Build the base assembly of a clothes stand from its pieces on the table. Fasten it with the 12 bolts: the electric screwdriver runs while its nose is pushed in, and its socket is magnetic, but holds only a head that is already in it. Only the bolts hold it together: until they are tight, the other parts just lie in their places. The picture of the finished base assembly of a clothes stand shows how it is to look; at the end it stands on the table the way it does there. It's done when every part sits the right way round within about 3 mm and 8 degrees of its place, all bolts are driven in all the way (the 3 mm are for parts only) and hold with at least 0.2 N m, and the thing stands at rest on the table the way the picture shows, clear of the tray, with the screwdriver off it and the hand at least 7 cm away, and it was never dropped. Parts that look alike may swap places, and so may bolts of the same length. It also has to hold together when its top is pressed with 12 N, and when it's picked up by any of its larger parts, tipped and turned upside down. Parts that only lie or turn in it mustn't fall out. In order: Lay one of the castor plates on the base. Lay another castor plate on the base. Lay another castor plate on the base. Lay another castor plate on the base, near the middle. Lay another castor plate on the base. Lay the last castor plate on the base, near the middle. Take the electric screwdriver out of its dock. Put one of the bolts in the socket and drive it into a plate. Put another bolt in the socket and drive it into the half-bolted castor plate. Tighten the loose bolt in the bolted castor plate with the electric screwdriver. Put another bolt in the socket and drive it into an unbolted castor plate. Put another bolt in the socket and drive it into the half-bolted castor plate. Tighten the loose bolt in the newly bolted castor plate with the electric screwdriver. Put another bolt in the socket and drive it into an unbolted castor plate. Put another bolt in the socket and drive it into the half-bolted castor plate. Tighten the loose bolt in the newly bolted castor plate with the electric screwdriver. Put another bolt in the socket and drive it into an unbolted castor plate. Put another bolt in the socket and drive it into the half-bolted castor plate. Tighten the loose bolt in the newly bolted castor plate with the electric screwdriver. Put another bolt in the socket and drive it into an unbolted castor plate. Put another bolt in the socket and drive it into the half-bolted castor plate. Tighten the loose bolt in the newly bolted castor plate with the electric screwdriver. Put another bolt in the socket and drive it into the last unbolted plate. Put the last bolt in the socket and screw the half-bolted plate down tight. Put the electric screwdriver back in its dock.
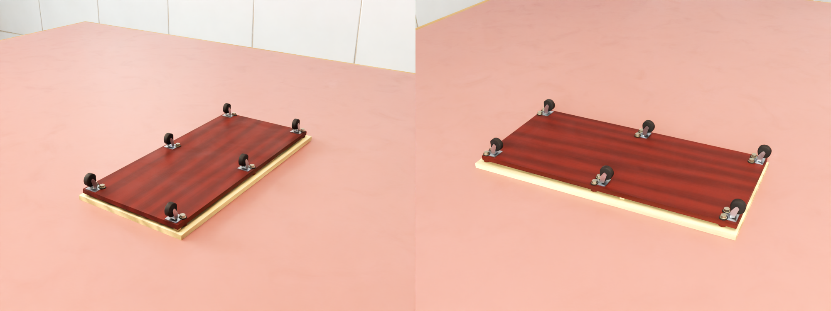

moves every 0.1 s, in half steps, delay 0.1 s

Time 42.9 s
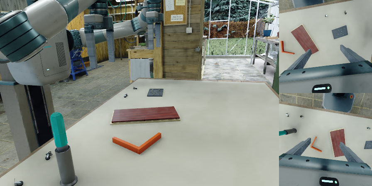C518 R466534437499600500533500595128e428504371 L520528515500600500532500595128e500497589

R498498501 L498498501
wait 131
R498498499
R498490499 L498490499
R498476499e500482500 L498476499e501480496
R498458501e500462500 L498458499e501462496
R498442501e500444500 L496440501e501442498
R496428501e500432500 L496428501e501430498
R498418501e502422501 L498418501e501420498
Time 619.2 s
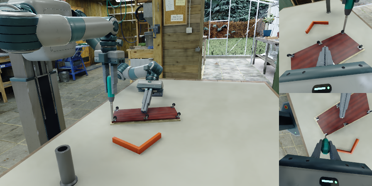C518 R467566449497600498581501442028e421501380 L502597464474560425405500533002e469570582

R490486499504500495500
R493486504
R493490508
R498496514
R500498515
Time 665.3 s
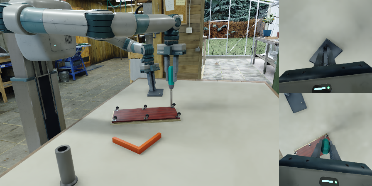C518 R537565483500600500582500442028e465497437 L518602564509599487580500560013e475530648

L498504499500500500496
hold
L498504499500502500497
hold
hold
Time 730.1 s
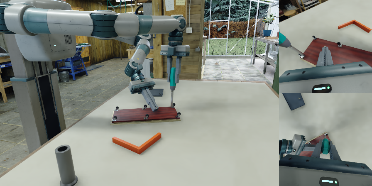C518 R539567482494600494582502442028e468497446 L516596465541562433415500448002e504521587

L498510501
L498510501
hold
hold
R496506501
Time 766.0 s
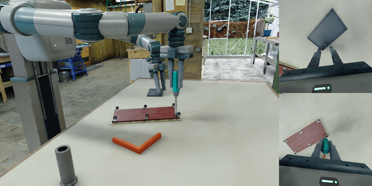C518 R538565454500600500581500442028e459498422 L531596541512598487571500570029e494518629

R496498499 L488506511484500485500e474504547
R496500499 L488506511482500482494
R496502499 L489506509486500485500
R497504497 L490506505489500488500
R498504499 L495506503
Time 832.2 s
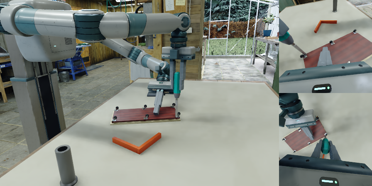C518 R539566451498600499582501442028e459498423 L515597457474561425405500532000e493544582

R493494510
R498498514
R500500513
R502502509
R500504506
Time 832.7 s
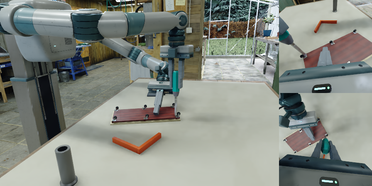C518 R538565453500600500582500442028e459498422 L515597457474561425405500532000e493544582

hold
R498502501
R496502501
R496504501
R496504499
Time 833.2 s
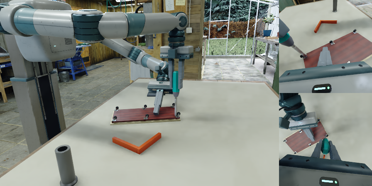C518 R538566454500600500582500442028e459498422 L515597457475561425405500532000e493544582

R499504498
hold
R501506498
R500506500
R499508502500500500500
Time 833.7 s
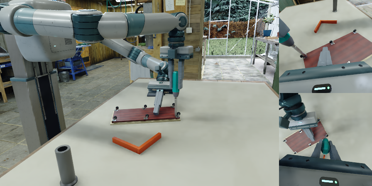C518 R538566454500600500582500442028e459498422 L515597457475561425405500532000e493544582

R498508501
R496508499
R496508499
R499508498
R498510499
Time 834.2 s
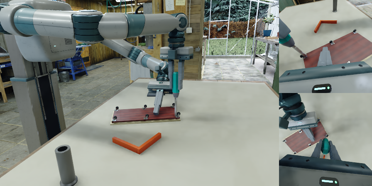C518 R538567454500600500582500442028e459499422 L515597457475561425405500532000e493544582

R500510500
R499510502
hold
hold
hold
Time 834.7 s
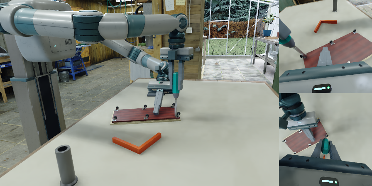C518 R538567454500600500582500442028e459499422 L515597457475561425405500532000e493544582

hold
hold
hold
hold
hold
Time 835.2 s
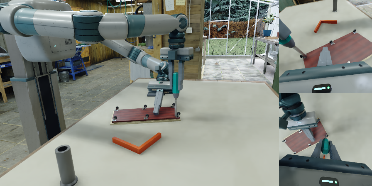C518 R538567454500600500582500443028e459499422 L515597457475561425405500532000e493544582

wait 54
R498506499
R498502499
R496498499
R496496499
R498494501
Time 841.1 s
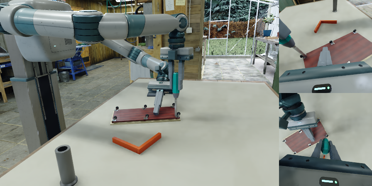C518 R538567454500600500582500442028e459499422 L515597457474561425405500532000e493544582

R498490501
R497486503
R495478503
R495466503
R493452504
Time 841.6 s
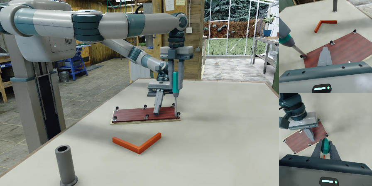C518 R538565454500600500582500443028e459497421 L515597457474561425405500532000e493544582

R485444496 L495504503
R469434476 L497488503
R451428452 L497472512504500499514
R433426430 L498454527507500498507
R421426421 L500446550509500496509
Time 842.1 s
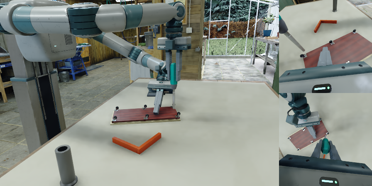C518 R533554450501600500582499442028e454492412 L515595458474562426405500532012e494542584

R413428412 L501446582514500496500
R409432411 L500448606516500494508e520444587
R406432408499502502500 L500448621519500493500
R404434407499506502500 L498450629521500494508
R402438407499512502500 L495452630521502494500
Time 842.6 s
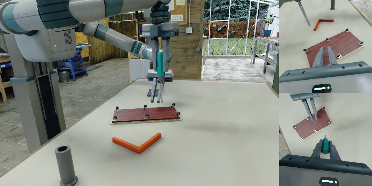C518 R517541433501600500582499442028e439486393 L516585475478570432405501532028e498531601

R401440404501520502500e410468424 L497454632523502494508
R400446402501530502500 L502452630523502494500
R400454400502542501500 L504452630523500494507e497436582
R401466398500556500500 L502450630521500494500
R401476398500568500500 L499452631521500494508
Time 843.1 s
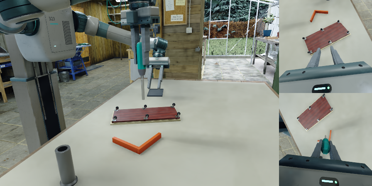C518 R498530414501600500570500428028e420481378 L516575500481580443405500532043e498519620

R401484396499578502500 L498452629523502494500
R401490396499586502500 L501452625523502494507
R399496396499590502500 L503454620521502494500
R397500397499592502500 L503458609518500495500
R396500399500592500500 L501466588516500496500
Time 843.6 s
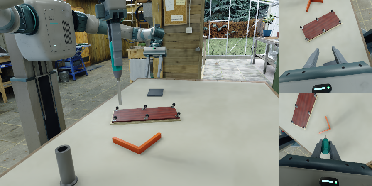C518 R479528393500600500522500402028e398481368 L516566524485588455405501532058e493509635

R398498401500594500500 L502474563
R396498401500594500500 L500486535
R396500401499594502500 L501494519504500499505
R398498399499592502500
R406500408499584502500 L499498504502500501497
